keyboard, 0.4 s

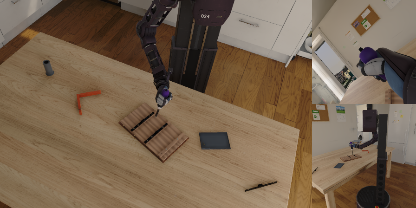R 123 969 768, 63 -1 -78, -76 -23 -61, 0, tips 31 52 87, 16 29 63, 4 27 62, -7 24 58, -18 24 54. Base. Camera 1208, 4 79 62, 100 -6 0

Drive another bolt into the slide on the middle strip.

> d15 f21 s13 k1 e3 l6
